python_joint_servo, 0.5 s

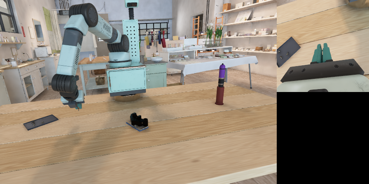R joints 30 63 -1 88 -19 71 -13, 299 -290 89, -71 4 -71, 6 100 -1, 8. Camera 1149 -133 392, -94 18 -29, 20 98 -6
arm.servo_j([0.524, 1.098, -0.012, 1.544, -0.339, 1.244, -0.234])
arm.gripper.move(0.008)

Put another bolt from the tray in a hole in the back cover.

arm.servo_j([0.475, 1.375, 0.048, 1.087, 0.101, 1.825, 0.120])
arm.gripper.move(0.006)
